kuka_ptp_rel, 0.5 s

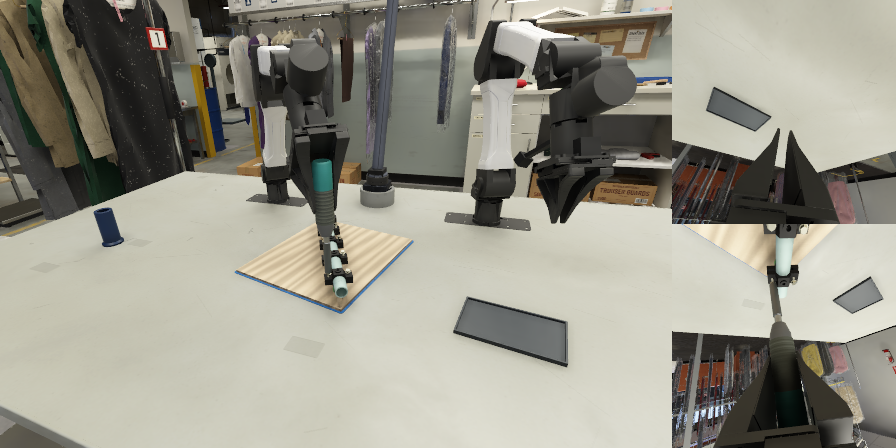R joints 39 29 66 39 90 0, 480 44 176, 56 46 -69, -64 77 0, 31. L joints -22 -14 116 53 88 -4, 313 402 127, 40 13 -91, -31 95 0, 12. Camera 971 268 381, -84 -35 -41, -37 93 -4

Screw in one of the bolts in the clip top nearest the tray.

R: GRIP(20.7)
L: GRIP(12.5)
